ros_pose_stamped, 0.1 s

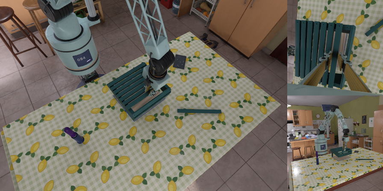R 670 217 194, -19 -1 -98, 98 6 -19, 25. Base. Camera 1074 -116 1050, -40 29 -87, 58 82 0
pose: {position: {x: 0.6701, y: 0.2175, z: 0.1944}, orientation: {x: -0.682, y: -0.726, z: 0.070, w: 0.065}}
gripper: {position: 0.0251}
base: {forward: 0.0000, left: 0.0000, turn_left: 0.000}

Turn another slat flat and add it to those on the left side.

pose: {position: {x: 0.6696, y: 0.2166, z: 0.1934}, orientation: {x: -0.682, y: -0.726, z: 0.070, w: 0.065}}
gripper: {position: 0.0384}
